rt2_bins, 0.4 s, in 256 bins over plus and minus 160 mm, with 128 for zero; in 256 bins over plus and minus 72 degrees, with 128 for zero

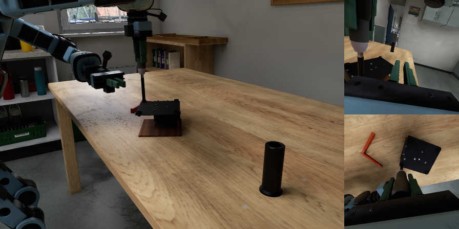R 506 -171 231, 2 -1 -100, 0 -100 1, 35. L 418 -189 155, 10 -100 -1, -100 -10 0, 12. Base. Camera 110 -1098 356, 46 83 -31, 87 -49 -2

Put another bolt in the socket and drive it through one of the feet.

0 129 126 126 128 128 128 255 146 125 116 143 131 145 255 128 128 128
